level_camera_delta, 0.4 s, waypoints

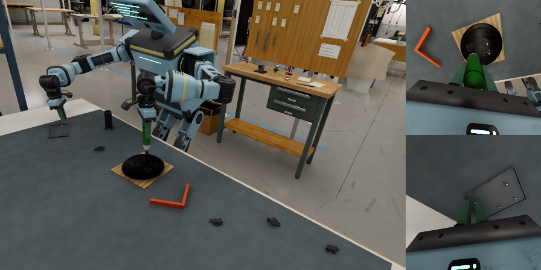R -717 650 1292, 17 98 3, 12 1 -99, 12. L -183 498 920, 0 100 1, -43 -1 90, 33. Base. Camera 1466, 4 47 88, 100 -10 0

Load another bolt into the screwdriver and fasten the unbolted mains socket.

R499504501500501499500 L500493500500502500467 B500500500
